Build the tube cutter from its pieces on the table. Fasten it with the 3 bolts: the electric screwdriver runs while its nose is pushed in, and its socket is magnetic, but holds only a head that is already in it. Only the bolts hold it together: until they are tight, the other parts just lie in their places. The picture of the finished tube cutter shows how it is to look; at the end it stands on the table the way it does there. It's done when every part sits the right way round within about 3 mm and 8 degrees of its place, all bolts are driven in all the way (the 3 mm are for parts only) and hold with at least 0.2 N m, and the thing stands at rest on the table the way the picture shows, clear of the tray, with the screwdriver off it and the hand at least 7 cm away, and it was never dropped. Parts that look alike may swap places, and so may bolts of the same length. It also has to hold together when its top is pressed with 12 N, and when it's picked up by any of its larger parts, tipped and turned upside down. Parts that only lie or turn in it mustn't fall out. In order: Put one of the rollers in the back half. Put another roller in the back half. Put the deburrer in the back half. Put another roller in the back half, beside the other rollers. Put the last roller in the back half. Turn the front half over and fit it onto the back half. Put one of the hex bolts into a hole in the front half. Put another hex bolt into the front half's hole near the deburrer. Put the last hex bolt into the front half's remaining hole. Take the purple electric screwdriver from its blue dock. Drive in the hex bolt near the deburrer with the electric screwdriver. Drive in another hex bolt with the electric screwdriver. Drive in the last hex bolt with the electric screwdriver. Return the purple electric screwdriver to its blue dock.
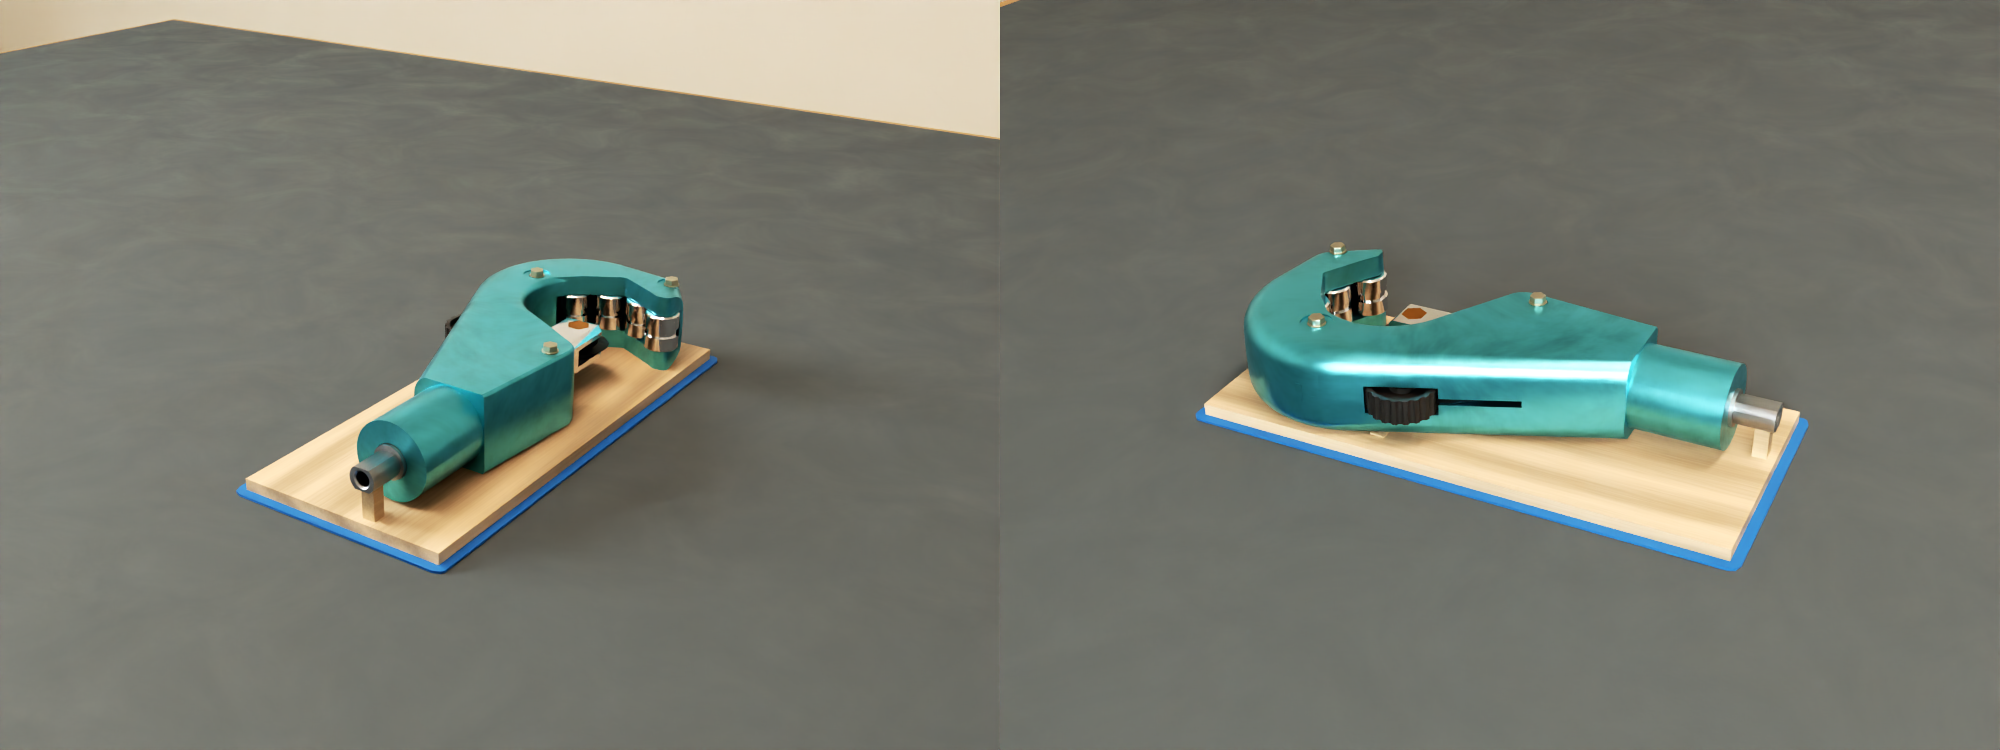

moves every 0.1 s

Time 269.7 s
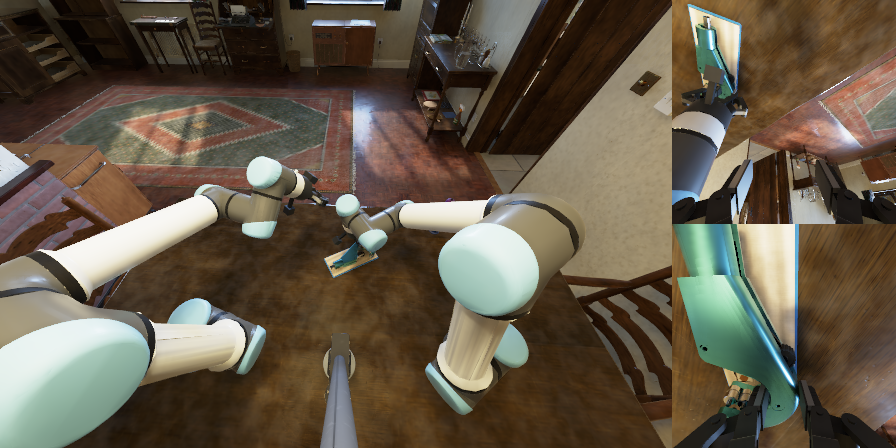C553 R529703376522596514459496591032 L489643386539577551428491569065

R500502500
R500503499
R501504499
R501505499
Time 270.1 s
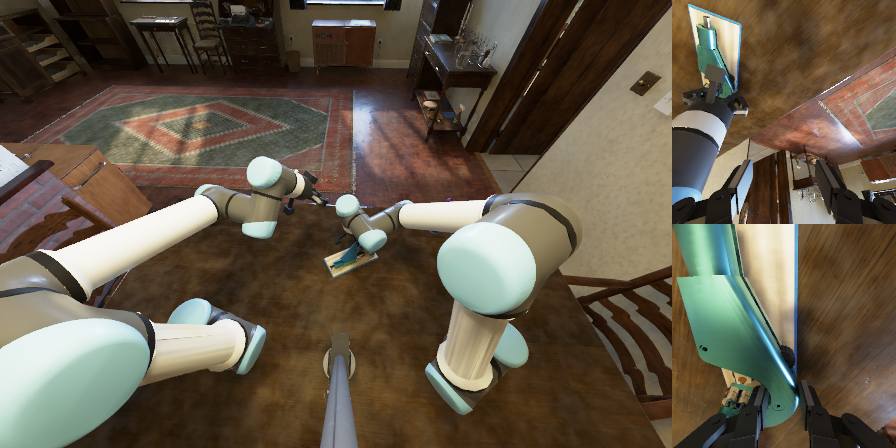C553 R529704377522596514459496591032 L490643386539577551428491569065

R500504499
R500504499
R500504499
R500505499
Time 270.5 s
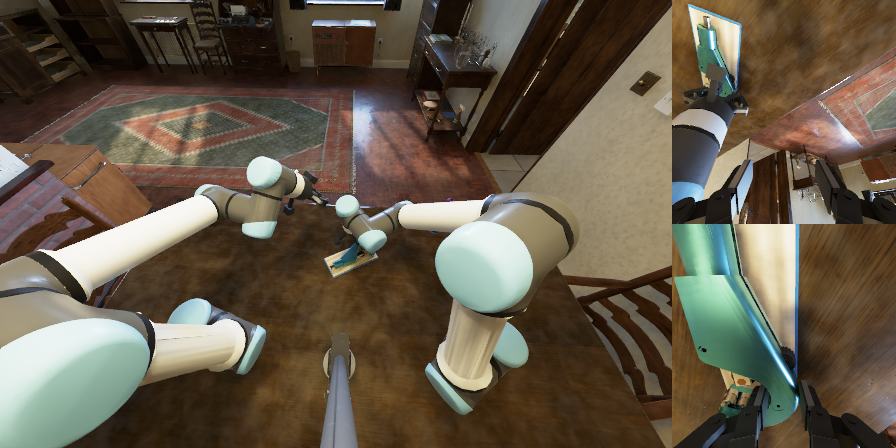C553 R529705377523596514459496591032 L490643386539577551428491569065

R500506499500499500500
R500507499
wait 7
R500504499
R500505499
hold
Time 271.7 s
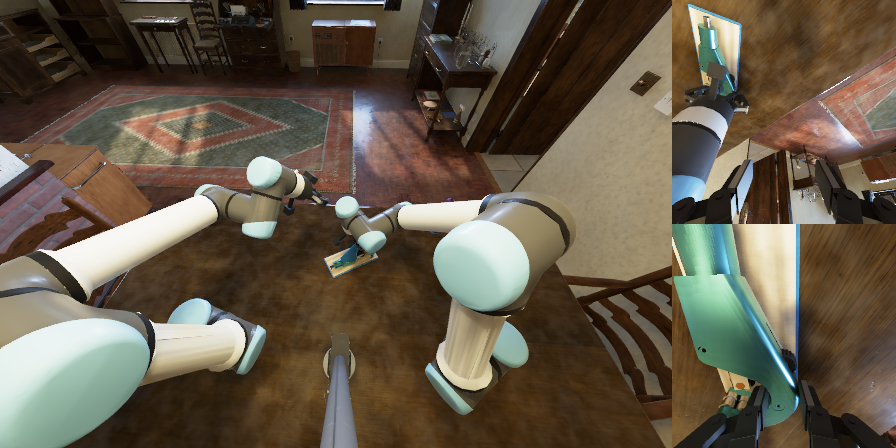C553 R529706377523596514460496591032 L490643386539577551428491569065

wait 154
R500503499
R501501499500499500514
R501501499500499500505
hold
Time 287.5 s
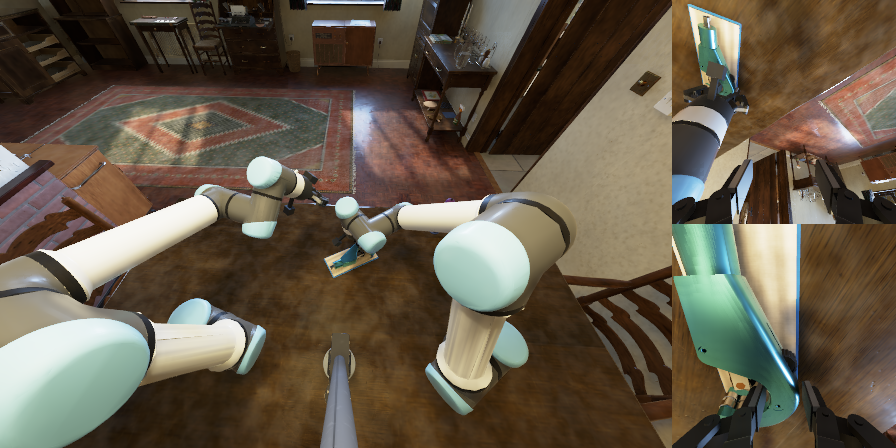C553 R529706376523596514459496591036 L490643386539577551428491569065

hold
R500500499
R500493500
R500484501
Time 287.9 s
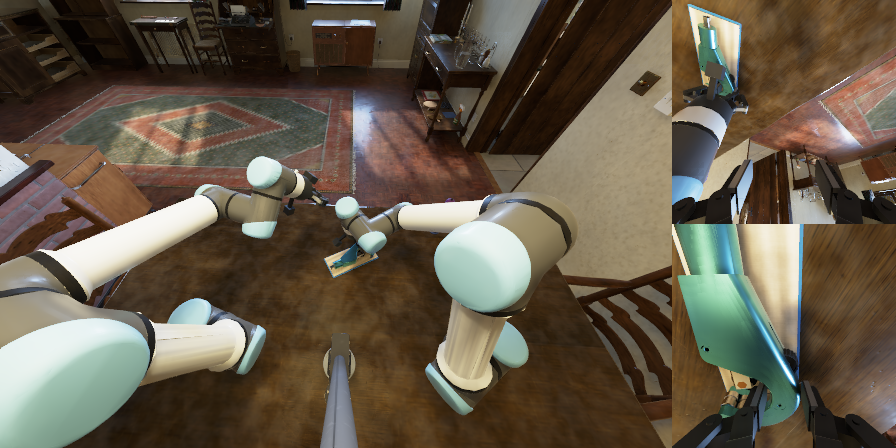C553 R529705376523596514459496591037 L490643386539577551428491569065

R500472501
R501463499499500501483
R514467498499502501500
R532482498499504500500
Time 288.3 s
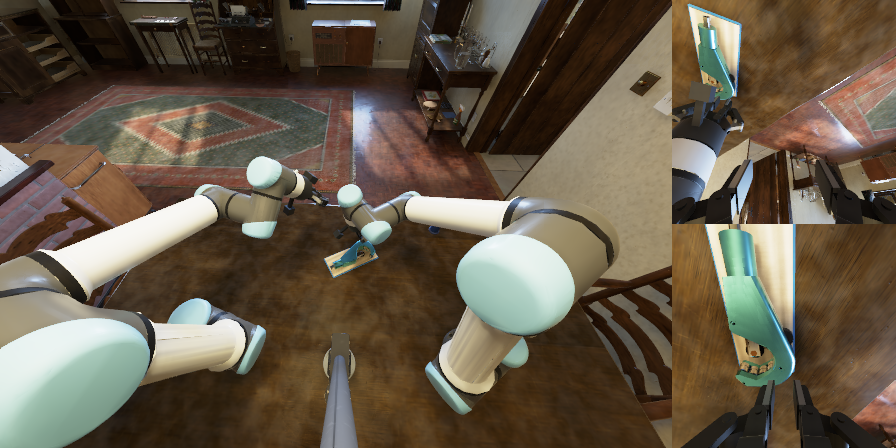C553 R532691376522597514460496591020 L490643386539577551428491569065

R545492497499504501500
R549496497500505501500
R551497497500505500500
R552499497499505500500
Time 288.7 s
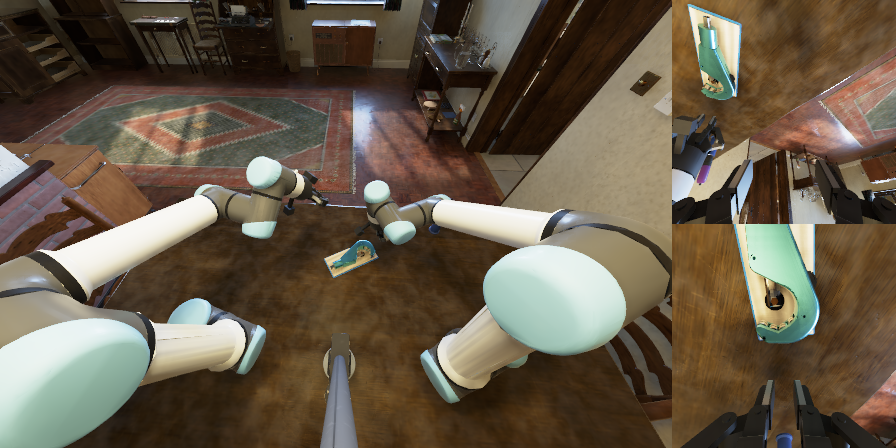C553 R553689375521597512466496594020 L490643386539577551428491569065

R554500496499506501500
R554501494499506500500
R554500494500505500500
R553499495500505500500
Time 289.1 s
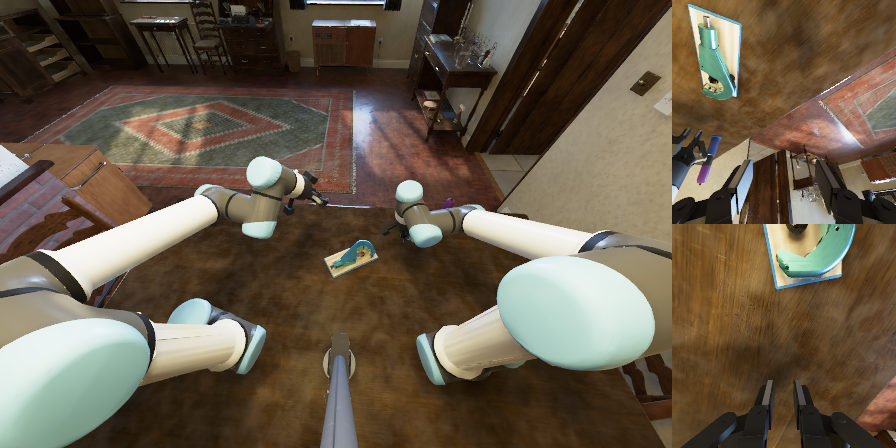C553 R573689373520598510473496596020 L490643386539577551428491569065

R553499497499505500500
R553500499499506500500
R554499502499506499500
R552498504499505499500
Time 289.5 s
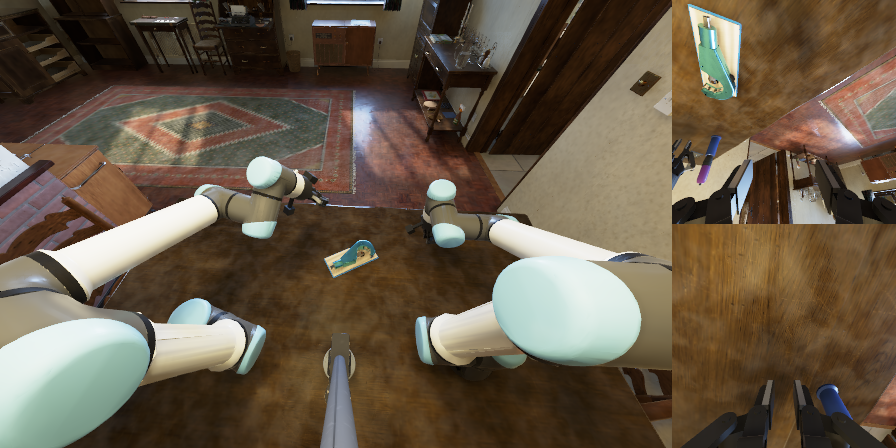C553 R600689372519598507482497598020 L490643386539577551428491569065

R553498506499505500500
R554499508500506500500
R553499509500506499500
R554499510499505499500
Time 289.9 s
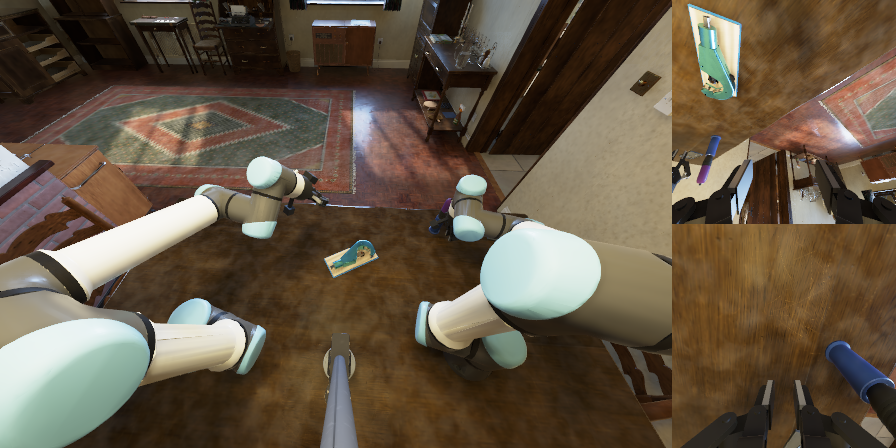C553 R623688376519598505490497599020 L490643386539577551428491569065

R553499511499505500500
R551499513500506500500
R548499514500506499500
R548500516499505499500
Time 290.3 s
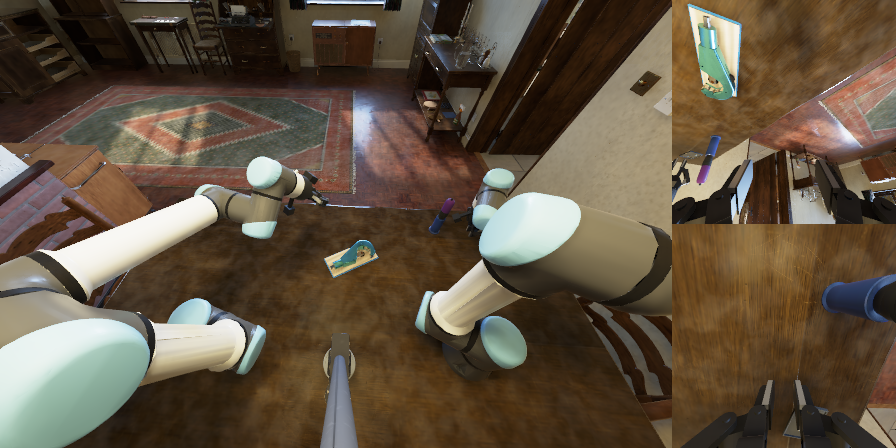C553 R645687381518598502499498600020 L490643386539577551428491569065

R547499517499505500500
R546499517500505500500
R549500518500505500500
R550502518499505500500
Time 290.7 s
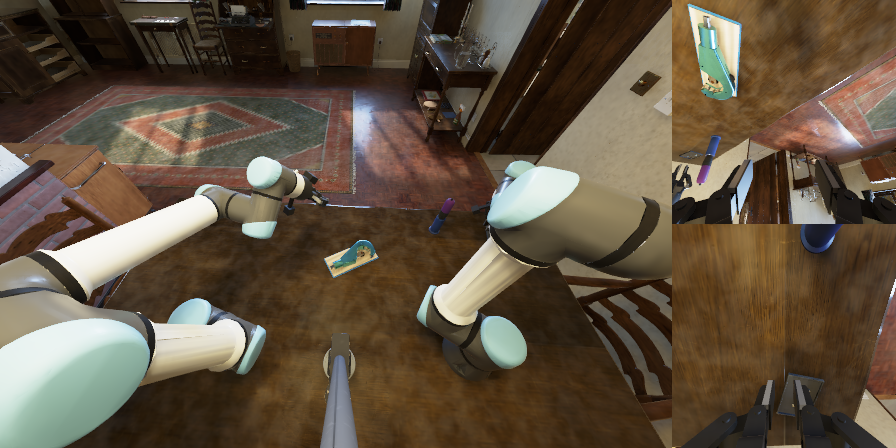C553 R666687389517599500506499600020 L490643386539577551428491569065

R551502518499506500500
R550501518500505499500
R545508516500504499500
R537519513500504500500
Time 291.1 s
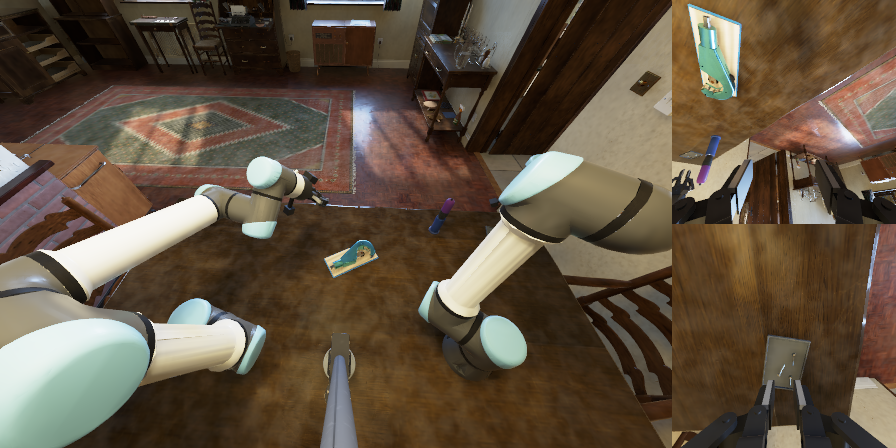C553 R688689397517599497514501599020 L490643386539577551428491569065

R525524508
R511524504501501499500
R502516502
R499507500
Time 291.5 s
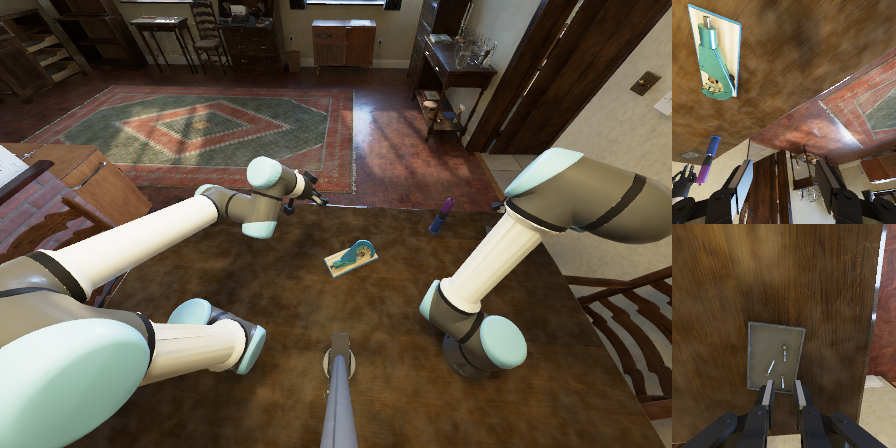C553 R694698399516599497517501599020 L490643386539577551428491569065

hold
hold
hold
hold
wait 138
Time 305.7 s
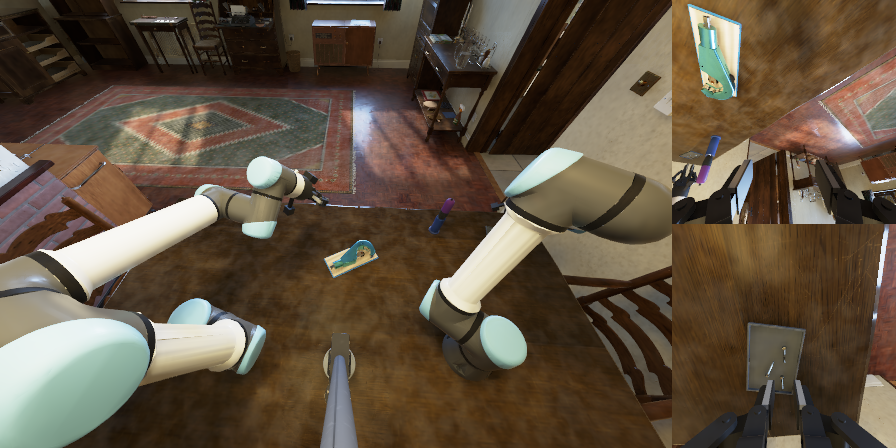C553 R694698399517599497516500599020 L490643386539577551428491569065

R500501501500500500490
R499507501
R498514500
R497522500
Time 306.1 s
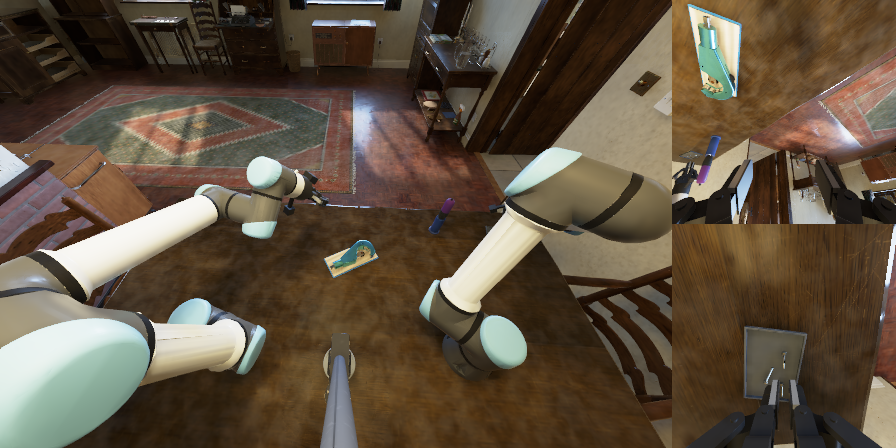C553 R694703399517599497516500599010 L490643386539577551428491569065

R497524501
R498520500
R500511500
R500506500
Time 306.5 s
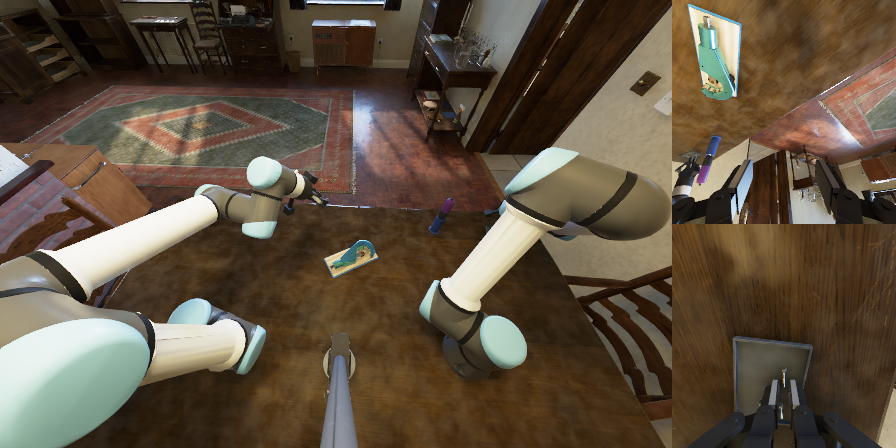C553 R693710399517599497516500599010 L490643386539577551428491569065

R500503500
R500502500
R500502500
hold
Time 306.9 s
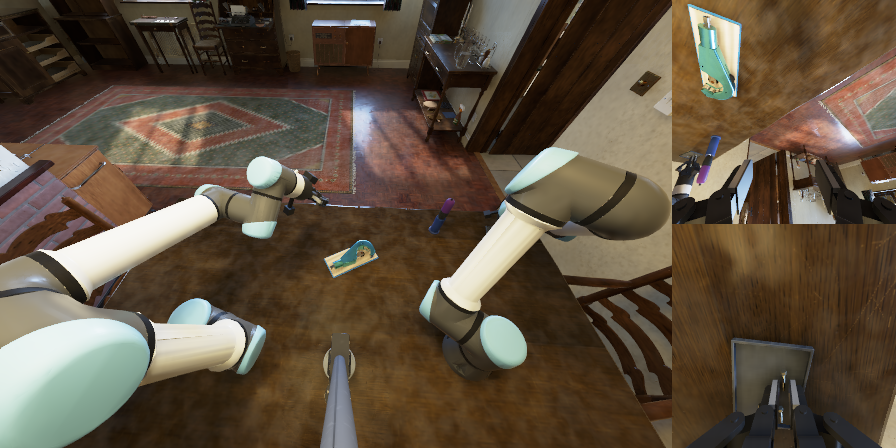C553 R693711400517599497516500599010 L490643386539577551428491569065

R500502500500500500497
hold
R500501500500500500497
hold
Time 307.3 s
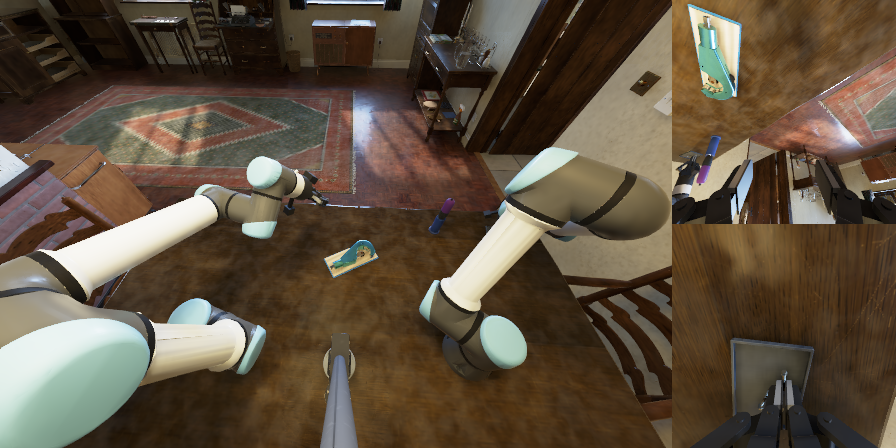C553 R693711400517599497516500599002 L490643386539577551428491569065

hold
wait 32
R500498500 L501500500500500500460
R500490500 L507502500501500499460
R498479499 L514504500503499498460
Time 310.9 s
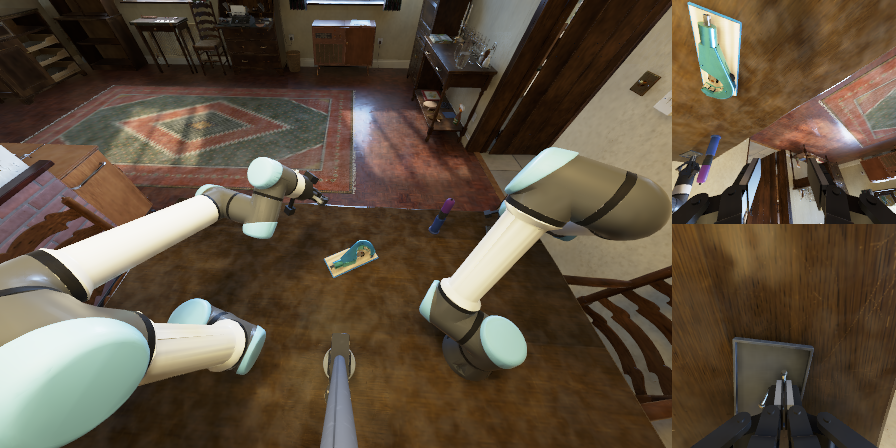C553 R693709399517599497516500599002 L491643386540576551428491569035

R491469495499497501500 L523506500504498498483
R482466490499494502500 L531508499506498497500
R471472484499490503500 L536511498507498496500
R463481479499487503500 L539512497507498495500
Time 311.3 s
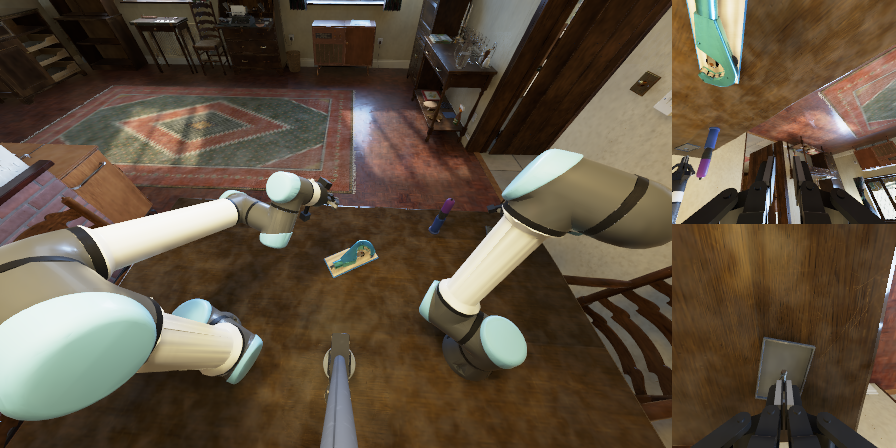C553 R685696395515599498507501600002 L503646386541570558426489566019

R458486476500486503500 L540511497508498495500
R457489474499486504500 L540510498508497495500
R459490475499486504500 L538511499508497495500
R458490477499486504500 L537512499508498495500
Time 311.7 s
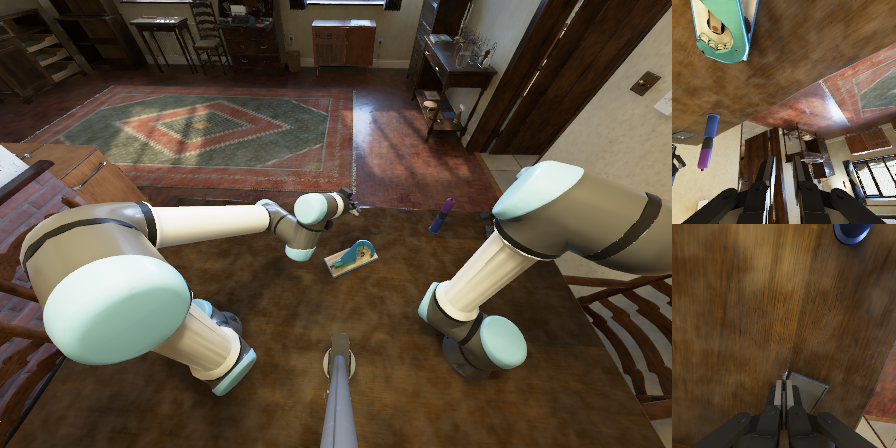C553 R667690384511599501486501599002 L521651385543561567422487561019

R454487480500485504500 L538513500508498494500
R452486485500484504500 L538512501508498494500
R451485492500483503500 L538512500508498495500
R453486499500484504500 L537511500508498495500
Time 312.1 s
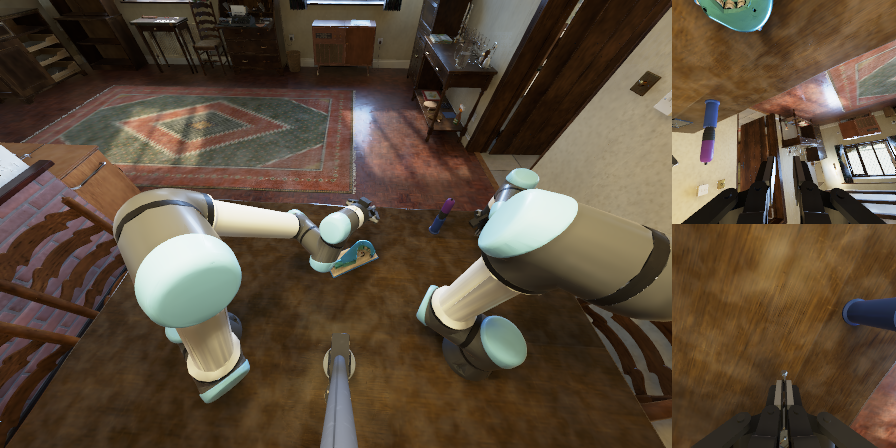C553 R647685377507600504463499593002 L537656385544550575419486557019

R452486505501483504500 L539512499508498495500
R452488510501483504500 L540512499508498495500
R454489515501483504500 L540511498508498495500
R457489518502484503500 L539511499508499495500
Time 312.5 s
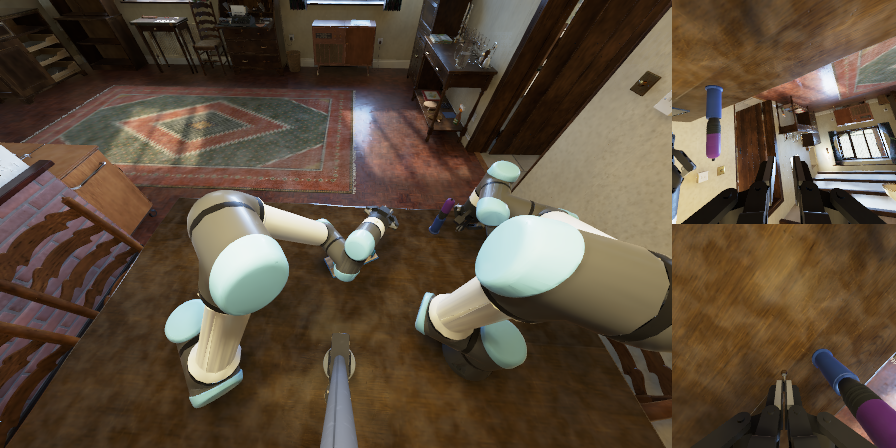C553 R626679381501600506441496580002 L554661385544538581416486553019

R457488523502485503500 L540512498508499495500
R457488528503485503500 L539512499508498494500
R459488530503485503500 L537510502508498495500
R460488530503486503500 L535510506507499496500
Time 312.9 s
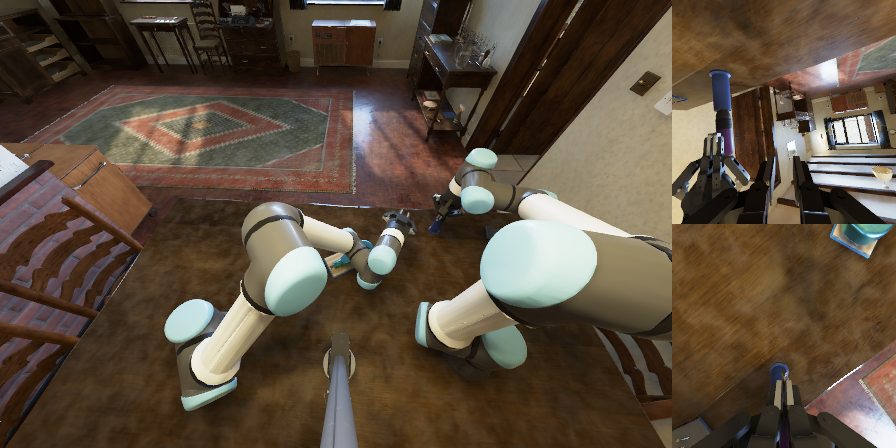C553 R607674392496600509424492564002 L572666385544526586414486549019

R460490529503486503500 L531509511505499496500
R464492526503488502500 L524508515
R473494520502491502500 L516507515502500499500
R482495514502494502500 L509505513
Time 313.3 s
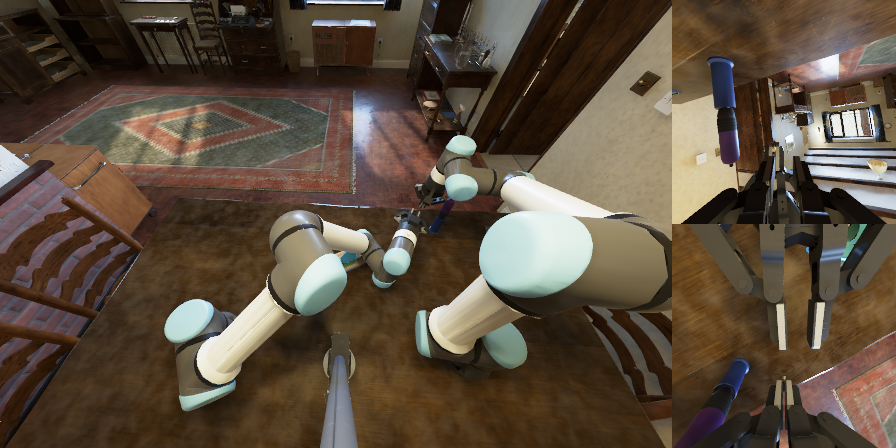C553 R592670402492599510414488549002 L583670390544520588413487547019

R493498507501497501500
hold
hold
R500500500
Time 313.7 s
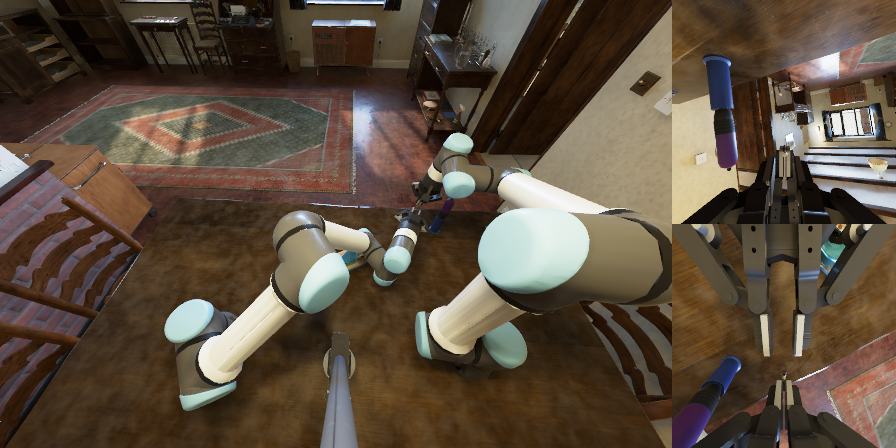C553 R590669404491599511413487547002 L583670392544520588413487547019

hold
L500500501
hold
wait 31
L502501504
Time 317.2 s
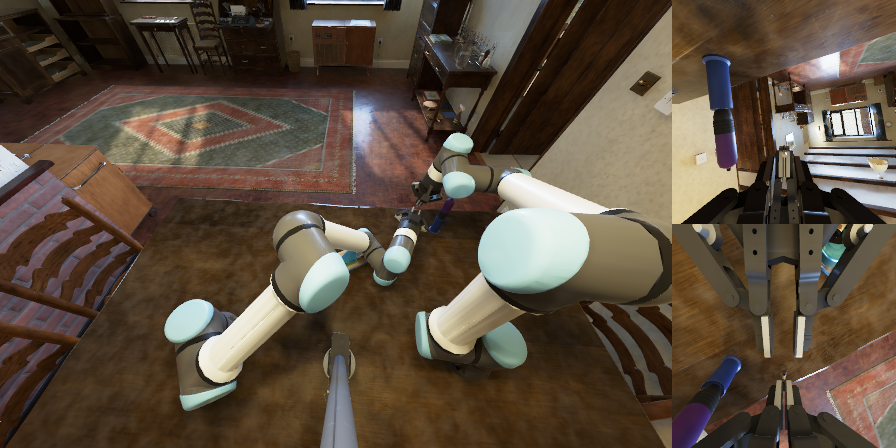C553 R590669404491599511413487547002 L583670392544520588413487547019

L505504511501501500500
L506506514
L506504512
L504501507
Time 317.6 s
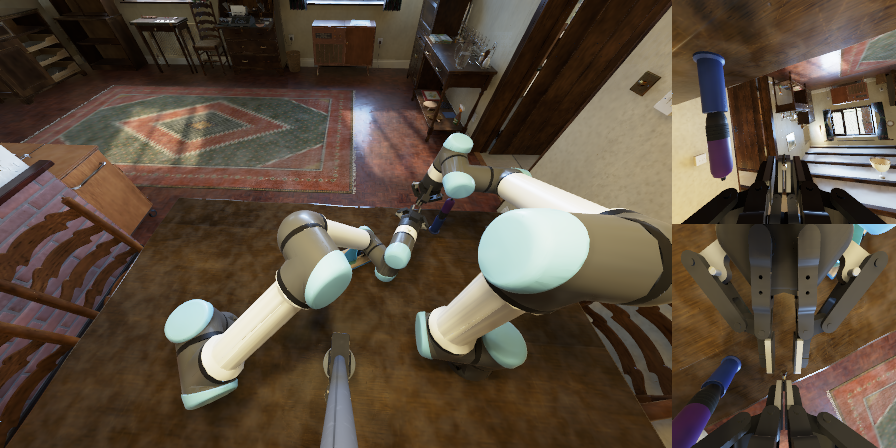C553 R590669404491599511413487547002 L586672397545519587413486548019

L501501502500500499481
L500501500
L500500500500500500500
hold
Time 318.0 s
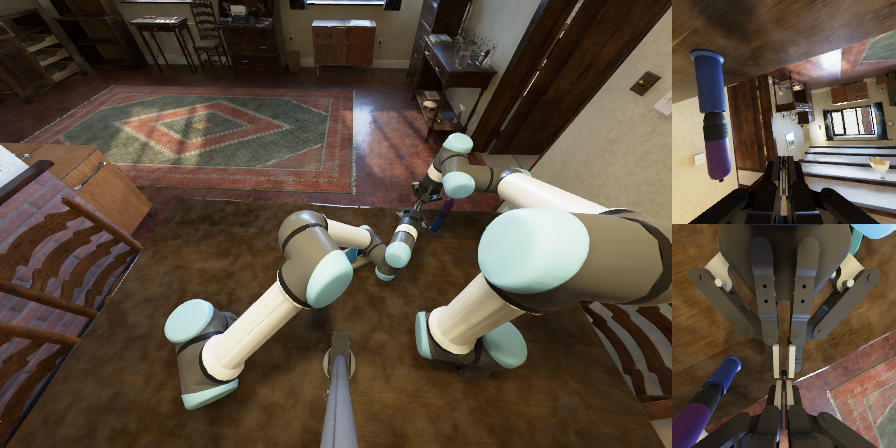C553 R590669404491599511413487547002 L586672398545519587413487547006

hold
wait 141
R500500500500500500514
R500500500500500500506
hold
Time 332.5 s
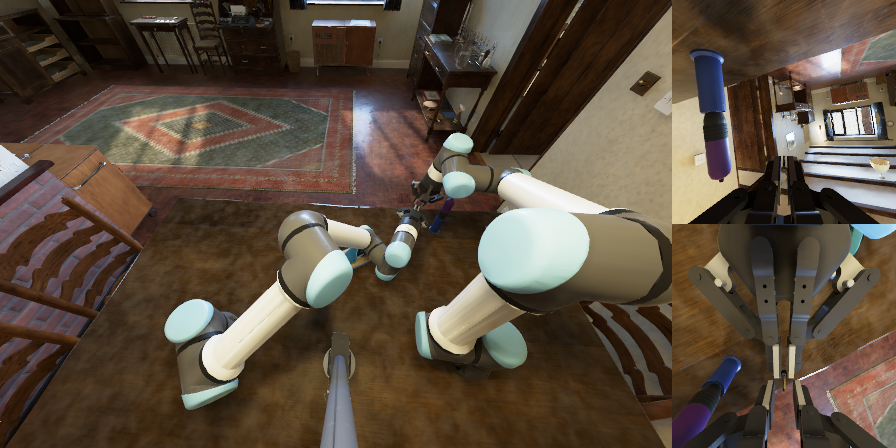C553 R590669404491599511413487547016 L586672398545519587413487547006

hold
R500497500 L499500498
R503489498 L495499492
R508483495500498500508 L490497485498500501500
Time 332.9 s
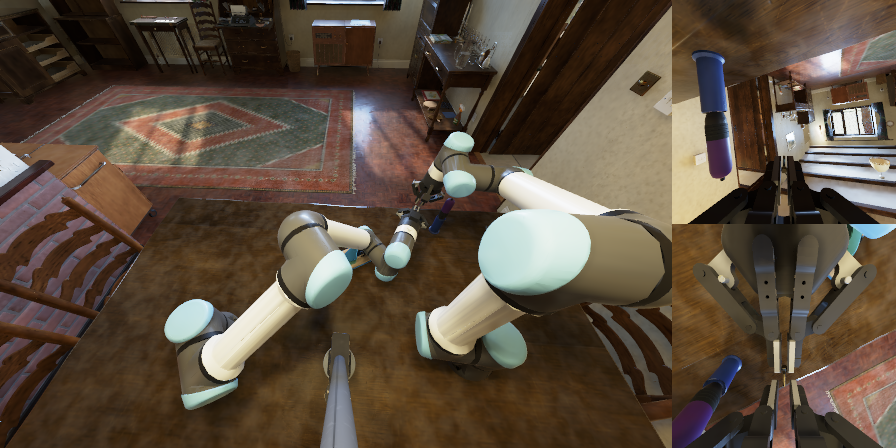C553 R590667404491599511413487547012 L585672396545519587413487548006

R520482490501493500500 L483498482494500503500
R531487486501488499500 L478500482490500505500
R537497483501485499500 L478503487486500507500
R541507481501483498500 L479505492484500508500
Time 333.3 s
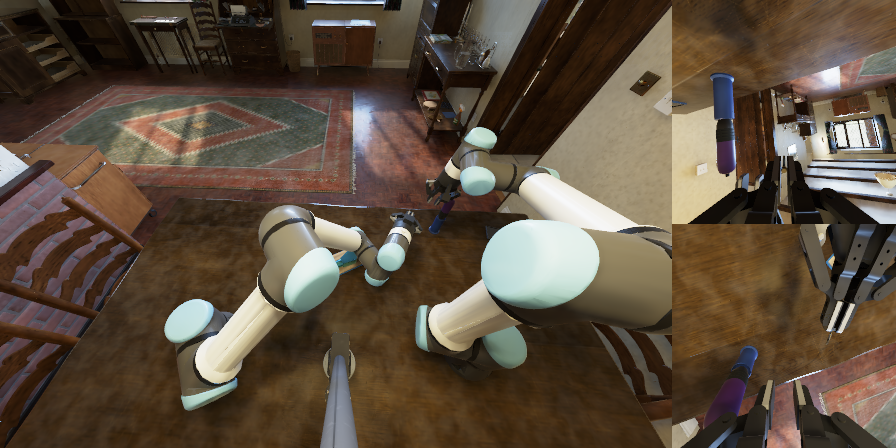C553 R602662398490599511406487532020 L577672389544532584414488550006

R544511480501482498500 L478506494483499509500
R545512480501482498500 L477506494483499509500
R544513481501482498500 L477506494484500509500
R544514484502481498500 L478506493484500508500
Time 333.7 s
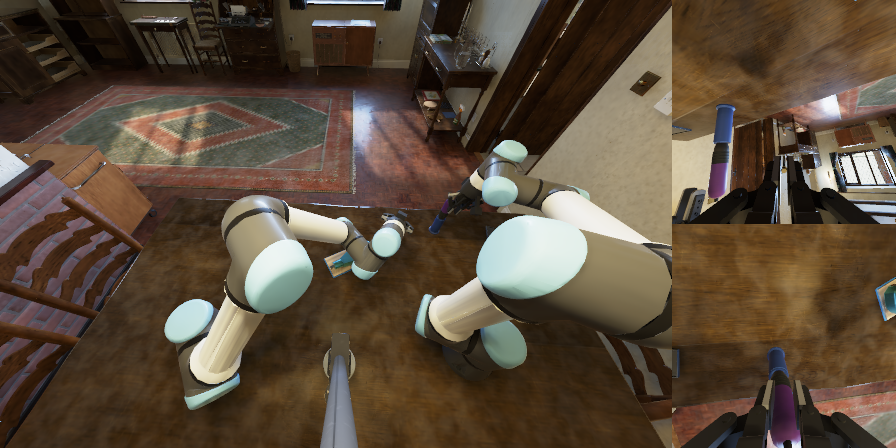C553 R622667390489599511401488505020 L567675386538556574415489552006

R544514488502482498500 L478507494484500508500
R545514491501482498500 L477507494483500509500
R544513495501482498500 L478506494483500509500
R544514497502482497500 L478505494484499508500
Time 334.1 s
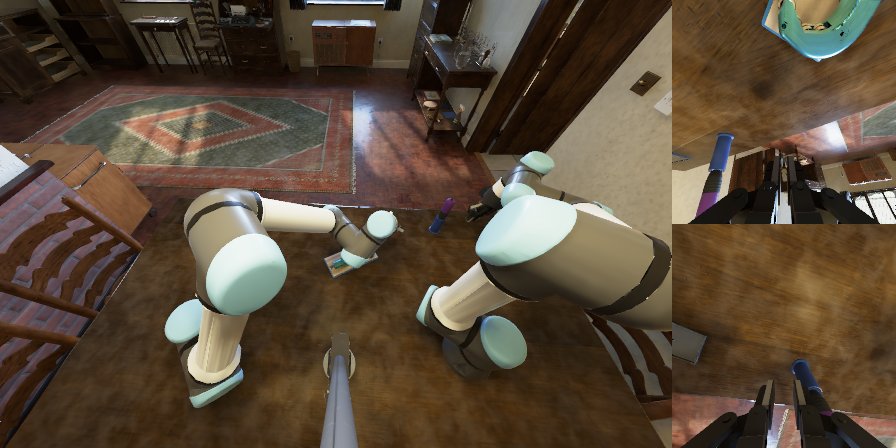C553 R641673386487599511403490476020 L557678383530576558416492554006

R545513500502482497500 L479505494485500508500
R546511503502482498500 L479506494484500508500
R547510505502482498500 L479506494484500508500
R547510508502482498500 L479506494484500508500
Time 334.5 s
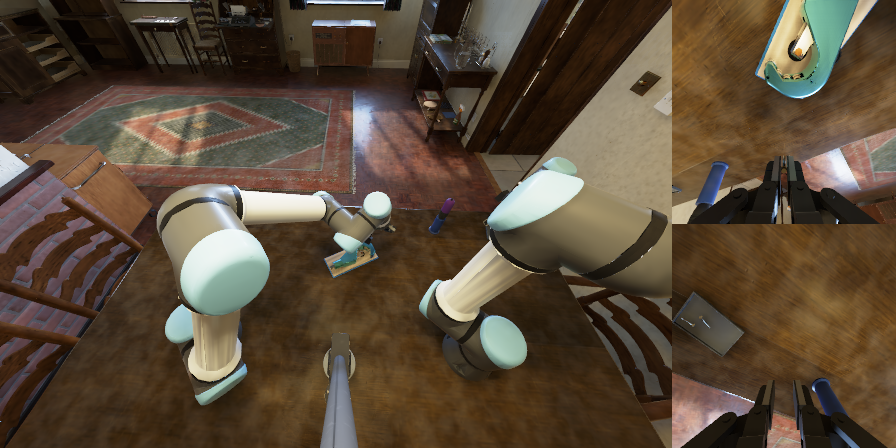C553 R659678386487599511412493453020 L549681381521589541417495555006

R546511510502482498500 L480506494485500509500
R546513512502482498500 L479505494485499509500
R546512511502482498500 L480506494485499508500
R547516509502483498500 L480509494485500507500
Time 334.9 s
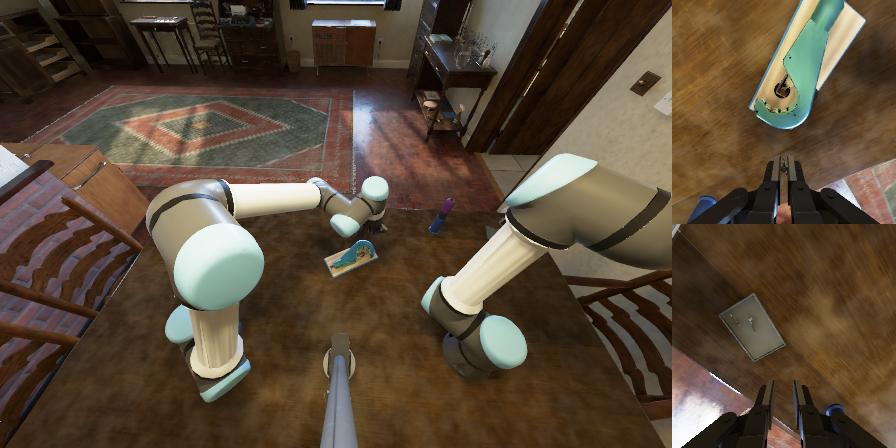C553 R682683392486599510431497428020 L539684378509598517417498556006

R540524508502485499500 L482515495486500507500
R528531506502489499500 L485519497489500506500
R515529503502494499500 L491520498493500504500
R505521501501498499500 L496517499497500502500
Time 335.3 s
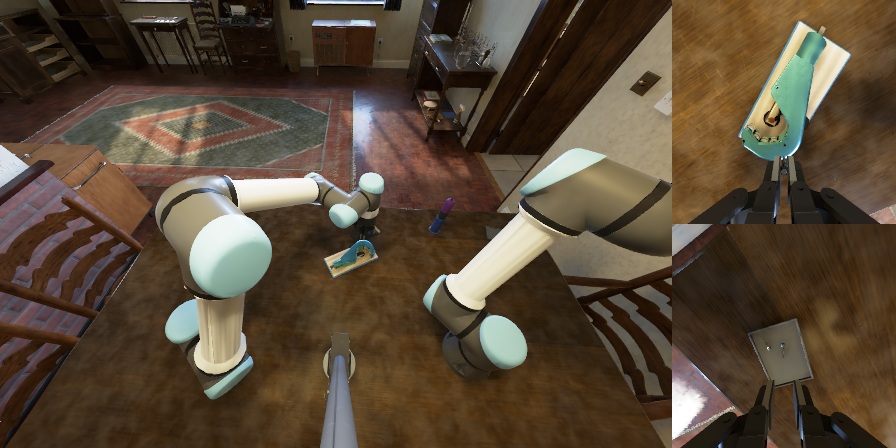C553 R695695394484598509444499417020 L532691376501600500417500556006

R500509501
L500502500
R500499500 L501500500
hold
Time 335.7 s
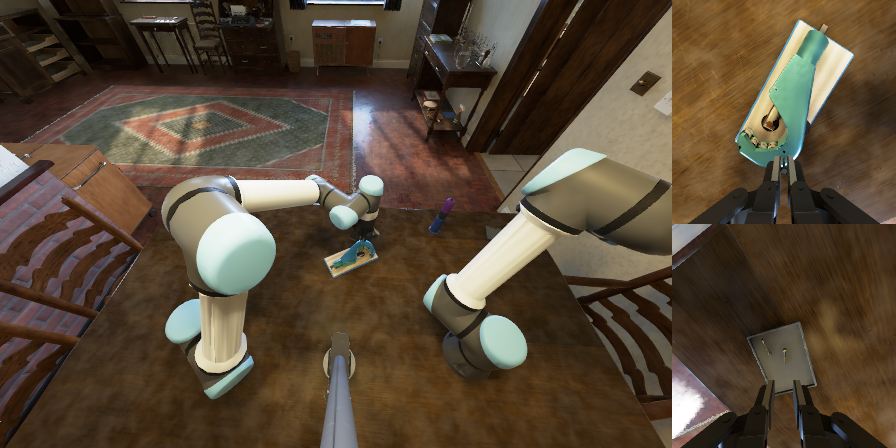C553 R696697395485598510445500417020 L532694376500600500417500556006

L500500500
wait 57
L500501500
L500503500501500499500
L499505499
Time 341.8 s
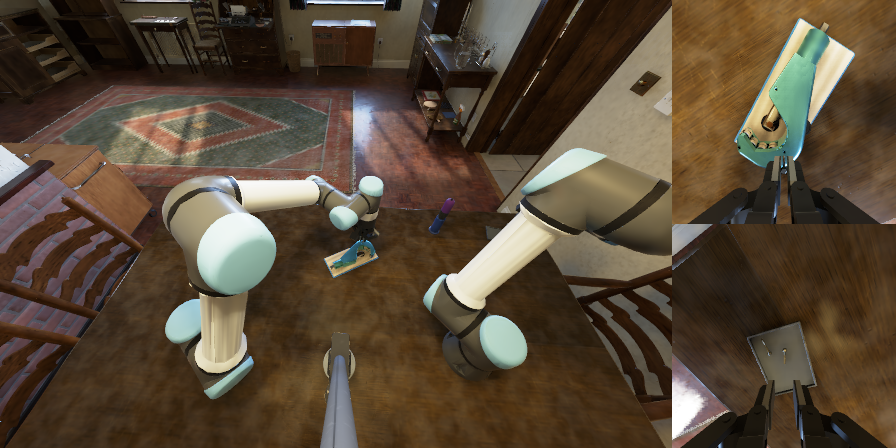C553 R696697394485598510444500417020 L532694376500600500417500556006

L499506499501500499500
L500505500
L500503500
L500502500
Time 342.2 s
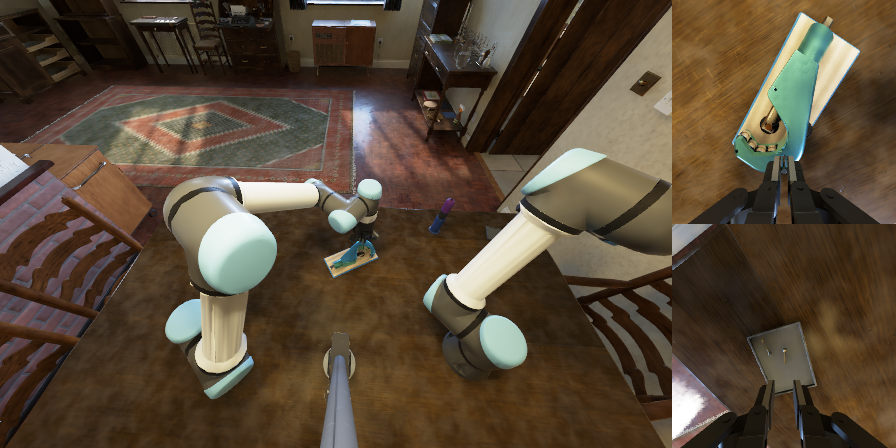C553 R696697394485598510444500417020 L532697375501600501417500556006

L500502500
L500504500
L500505500
L500506500
